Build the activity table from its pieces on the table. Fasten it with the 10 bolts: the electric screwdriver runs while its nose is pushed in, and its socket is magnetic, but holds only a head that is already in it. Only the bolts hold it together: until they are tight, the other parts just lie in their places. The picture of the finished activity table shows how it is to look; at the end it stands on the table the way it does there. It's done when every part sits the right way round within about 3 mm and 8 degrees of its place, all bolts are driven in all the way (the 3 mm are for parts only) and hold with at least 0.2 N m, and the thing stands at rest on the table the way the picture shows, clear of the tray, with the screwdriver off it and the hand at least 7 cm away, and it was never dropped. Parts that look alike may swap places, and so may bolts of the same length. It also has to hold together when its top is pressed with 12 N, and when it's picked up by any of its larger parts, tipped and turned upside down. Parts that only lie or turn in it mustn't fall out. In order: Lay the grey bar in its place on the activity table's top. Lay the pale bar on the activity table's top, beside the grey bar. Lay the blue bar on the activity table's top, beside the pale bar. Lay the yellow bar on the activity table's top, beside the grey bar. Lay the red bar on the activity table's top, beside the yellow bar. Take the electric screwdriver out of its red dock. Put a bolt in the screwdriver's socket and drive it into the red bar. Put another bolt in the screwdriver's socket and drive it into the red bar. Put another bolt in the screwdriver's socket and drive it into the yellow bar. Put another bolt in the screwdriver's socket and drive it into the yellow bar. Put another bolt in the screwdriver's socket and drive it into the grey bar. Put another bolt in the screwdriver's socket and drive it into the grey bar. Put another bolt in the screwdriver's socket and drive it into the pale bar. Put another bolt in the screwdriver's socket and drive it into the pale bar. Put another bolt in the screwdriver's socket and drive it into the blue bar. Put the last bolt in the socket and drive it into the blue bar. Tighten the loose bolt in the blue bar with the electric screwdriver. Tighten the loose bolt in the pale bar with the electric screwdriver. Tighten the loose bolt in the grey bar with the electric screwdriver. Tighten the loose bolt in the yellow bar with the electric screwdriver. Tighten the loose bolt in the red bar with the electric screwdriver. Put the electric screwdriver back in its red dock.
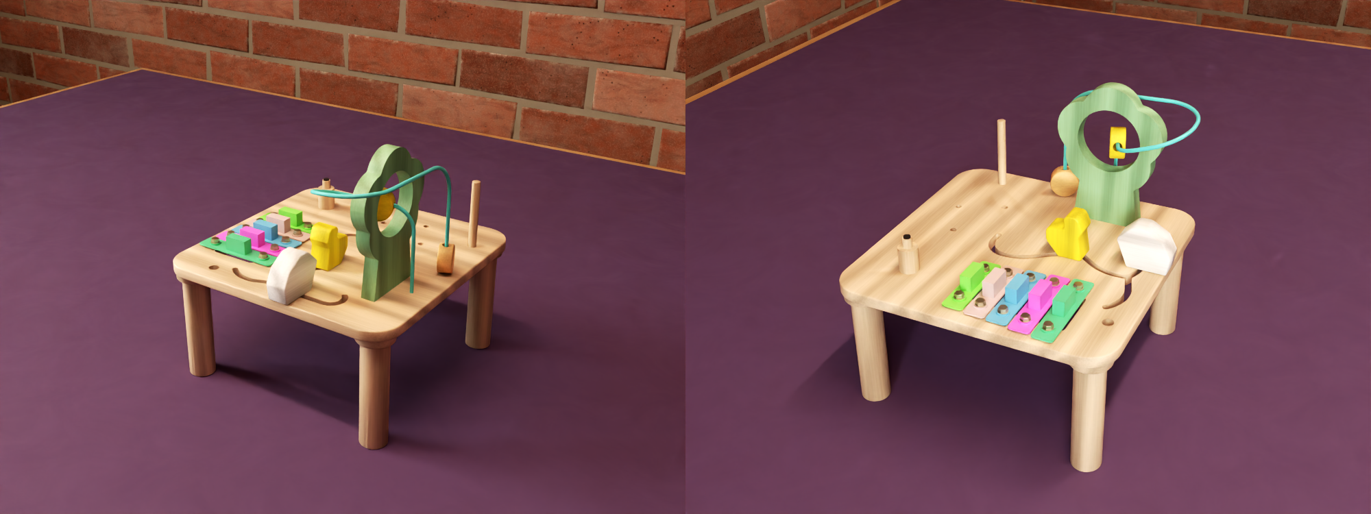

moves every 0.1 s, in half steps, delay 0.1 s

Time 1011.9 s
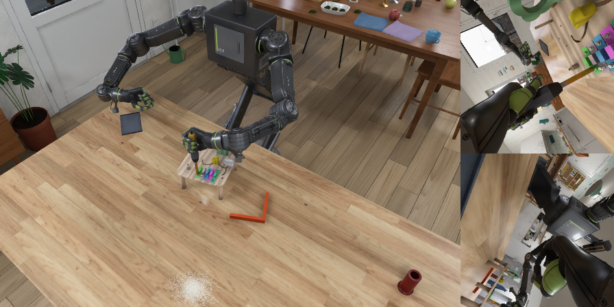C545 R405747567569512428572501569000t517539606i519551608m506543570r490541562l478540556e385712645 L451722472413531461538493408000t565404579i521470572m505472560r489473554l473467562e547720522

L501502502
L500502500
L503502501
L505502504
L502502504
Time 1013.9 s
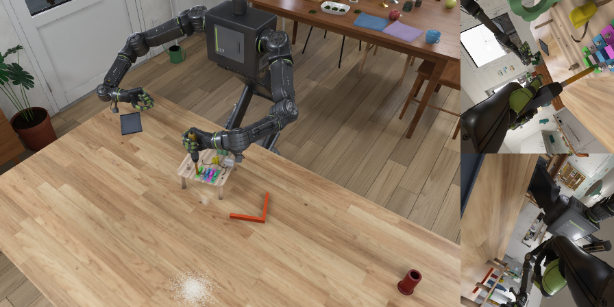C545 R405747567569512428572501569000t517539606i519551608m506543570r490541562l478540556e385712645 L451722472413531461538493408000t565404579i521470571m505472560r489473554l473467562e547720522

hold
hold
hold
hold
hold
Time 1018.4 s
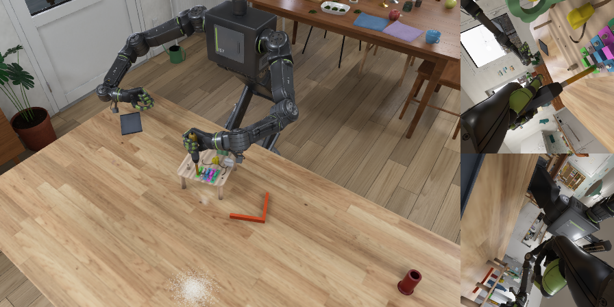C545 R405747567569512428572501569000t517539606i519551608m506543570r490541562l478540556e385712645 L451723472413531461538493408000t565404579i521470572m505472560r489473554l473467561e547720522

L502498499
L502496499
hold
L503496505
L500498504
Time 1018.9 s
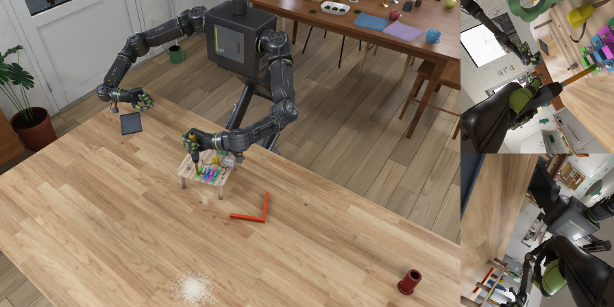C545 R405747567569512428572501569000t517539606i519551608m506543570r490541562l478540556e385712645 L451723472413531461538493408000t565404579i521470572m505472560r489473554l473467561e547720522

hold
L500496500
L503496501
L501496502
hold
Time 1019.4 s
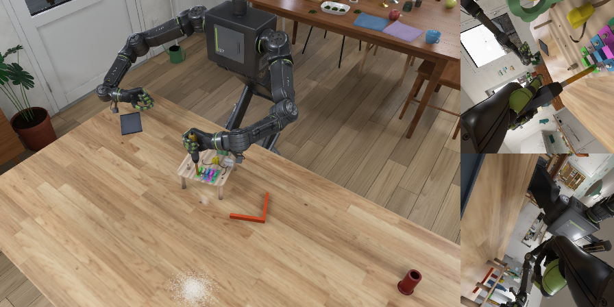C545 R405747567569512428572501569000t517539606i519551608m506543570r490541562l478540556e385712645 L451723472413531461538493408000t565404579i521470572m505472560r489473554l473467561e547720522

L499498503
L501500502
hold
hold
hold
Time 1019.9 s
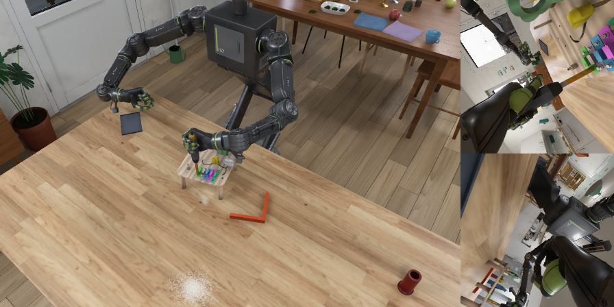C545 R405747567569512428572501569000t517539606i519551608m506543570r490541562l478540556e385712645 L451723472413531461538493408000t565404579i521470572m505472560r489473554l473467561e547720522

hold
hold
hold
hold
hold
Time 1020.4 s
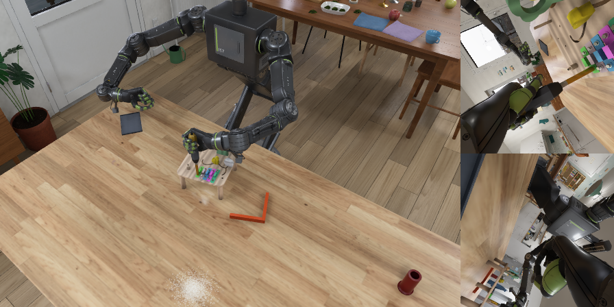C545 R405747567569512428572501569000t517539606i519551608m506543570r490541562l478540556e385712645 L451723472413532461538493408000t565404579i521470572m505472560r489473554l473467561e547720522

hold
hold
hold
hold
L501500502
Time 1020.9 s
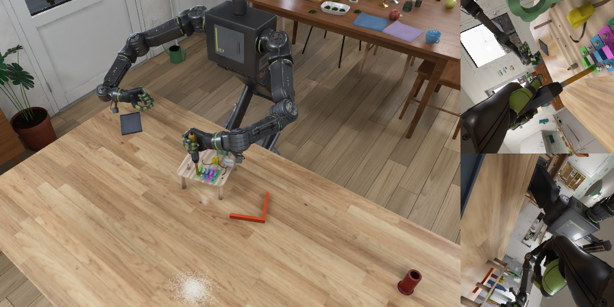C545 R405747567569512428572501569000t517539606i519551608m506543570r490541562l478540556e385712645 L451723472413532461538493408000t565404579i521470572m505472560r489473554l473467561e547720522

hold
hold
hold
hold
hold
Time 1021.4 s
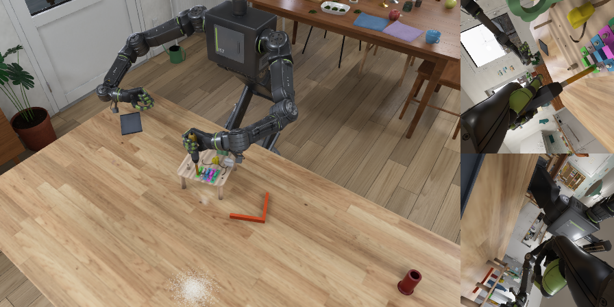C545 R405747567569512428572501569000t517539606i519551608m506543570r490541562l478540556e385712645 L451723472413532461538493408000t565404579i521470572m505472560r489473554l473467561e547720522

hold
hold
hold
hold
L501502502
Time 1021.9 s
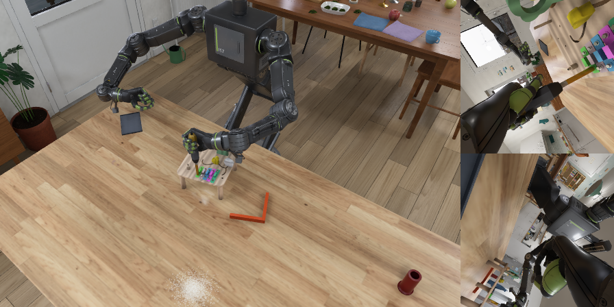C545 R405747567569512428572501569000t517539606i519551608m506543570r490541562l478540556e385712645 L451723472413532461538493408000t565404579i521470572m505472560r489473554l473467561e547720522

L501504502
L501508502
L500508500
L500508500
hold
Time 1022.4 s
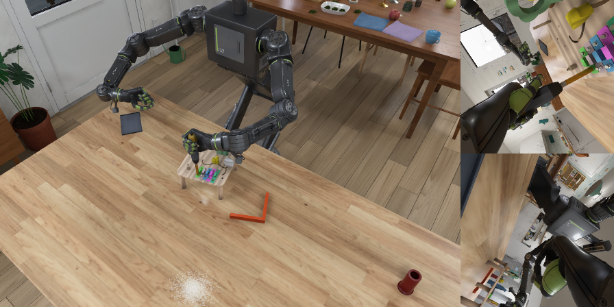C545 R405747567569512428572501569000t517539606i519551608m506543570r490541562l478540556e385712645 L451724472413532461538493408000t565404579i521470571m505472560r489473554l473467561e546720522

L501508502
L501510502
hold
hold
hold
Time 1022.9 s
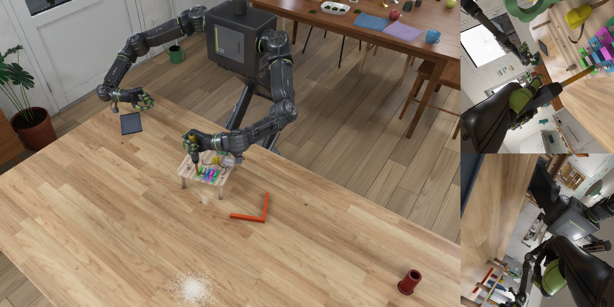C545 R405747567569512428572501569000t517539606i519551608m506543570r490541562l478540556e385712645 L451724472413532461538493408000t565404579i521470571m505472560r489473553l473467561e546720522

L503508501l500499498
hold
hold
L501508502
hold
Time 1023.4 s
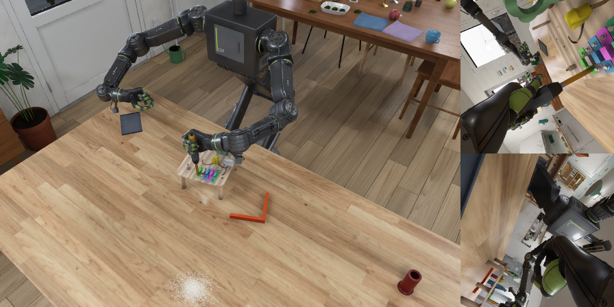C545 R405747567569512428572501569000t517539606i519551608m506543570r490541562l478540556e385713645 L451724472413532461538493408000t565404579i521470571m505472560r489473554l473467561e546720522

hold
hold
hold
hold
hold
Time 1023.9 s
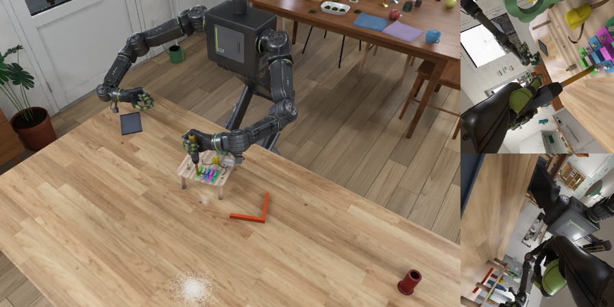C545 R405747567569512428572501569000t517539606i519551608m506543570r490541562l478540556e385713645 L451724472413532461538493408000t565404579i521470571m505472560r489473554l473467561e546720522

hold
hold
hold
hold
hold
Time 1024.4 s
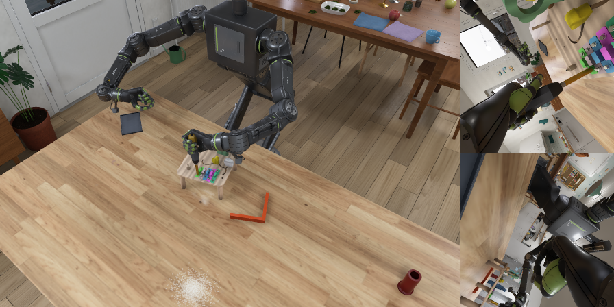C545 R405747567569512428572501569000t517539606i519551608m506543570r490541562l478540556e385713645 L451724472413532461538493408000t565404579i521470571m505472560r489473554l473467561e546720522

hold
hold
hold
hold
hold
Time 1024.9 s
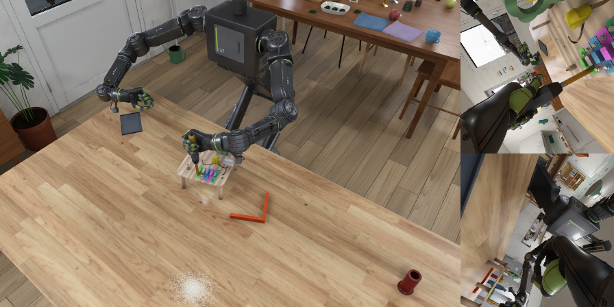C545 R405747567569512428572501569000t517539606i519551608m506543570r490541562l478540556e385713645 L451724472413532461538493408000t565404579i521470571m505472560r489473554l473467561e546720522

hold
hold
hold
hold
hold
